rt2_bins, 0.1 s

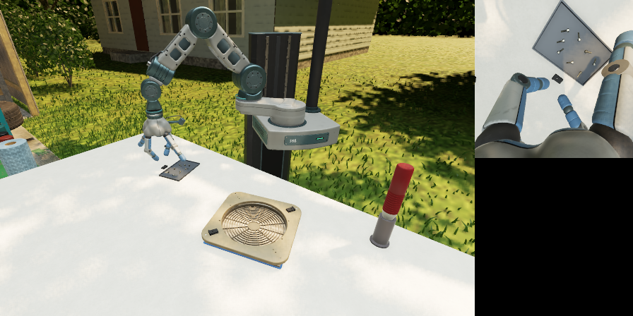R 40 -519 57, 0 0 -100, 72 -70 0, 30, tips 0 -24 157, 124 0 138, 0 24 158, -124 0 138. Base. Camera 999 -387 523, -87 17 -47, 19 98 0

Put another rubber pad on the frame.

0 129 128 128 128 130 136 208 128 128 128 128 128 128 128 128 128 128 128 128 128 128 128
